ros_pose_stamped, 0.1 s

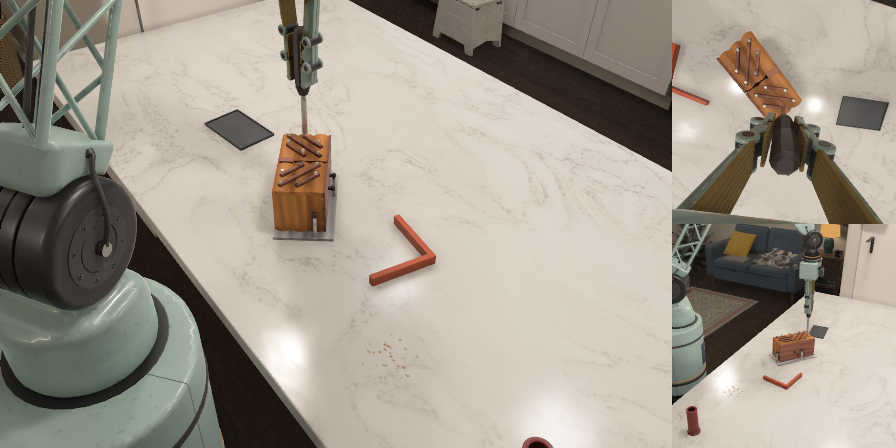R 663 -75 257, 3 0 -100, 54 84 2, 28. Base. Camera -384 -426 822, 73 20 -65, 26 -97 0
pose: {position: {x: 0.6634, y: -0.0750, z: 0.2571}, orientation: {x: 0.281, y: 0.960, z: 0.006, w: 0.015}}
gripper: {position: 0.0282}
base: {forward: 0.0000, left: 0.0000, turn_left: 0.000}

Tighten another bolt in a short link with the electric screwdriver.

pose: {position: {x: 0.6631, y: -0.0747, z: 0.2571}, orientation: {x: 0.281, y: 0.960, z: 0.007, w: 0.014}}
gripper: {position: 0.0002}
base: {forward: -0.0001, left: -0.0001, turn_left: 0.000}
